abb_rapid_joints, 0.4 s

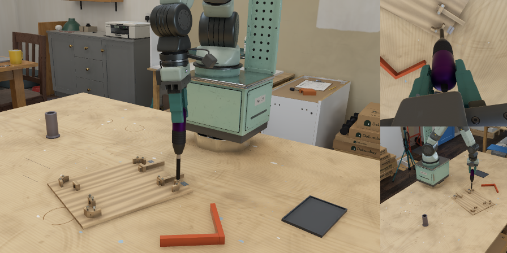R joints -21 27 -7 123 17 32 67, 370 88 206, -4 9 -99, -93 -38 0, 34. Camera 1094 614 485, -78 -53 -33, -57 82 2
MoveAbsJ [-20.5,26.7,-7.4,123.5,17.5,32.1,66.8], vmax, fine, tool0;
g_MoveTo 34.4;

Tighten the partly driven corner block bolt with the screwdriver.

MoveAbsJ [-20.3,27.3,-7.2,123.5,17.7,31.6,66.6], vmax, fine, tool0;
g_MoveTo 0.0;
